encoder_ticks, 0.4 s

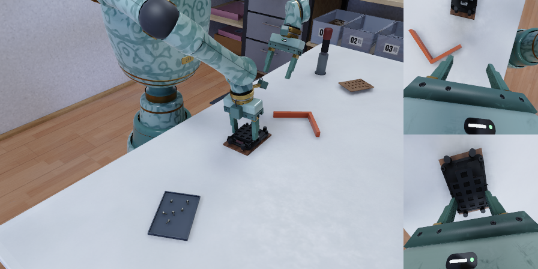R joints 96 18 -128 92 -110 52 -29, 468 -79 801, 7 12 -99, 100 5 7, 64. L joints 108 52 -128 117 -93 46 -49, 410 175 900, 0 -42 -91, -100 0 0, 77. Torso joints 331. Base. Camera 1021 -900 1446, -55 62 -55, 75 67 0
3138,2251,596,3092,802,2639,1713,64,3280,2643,588,3374,995,2566,1494,77,331,0,0,2048

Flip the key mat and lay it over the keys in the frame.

3134,2250,596,3088,802,2637,1712,54,3280,2643,588,3374,995,2566,1494,77,331,0,0,2048
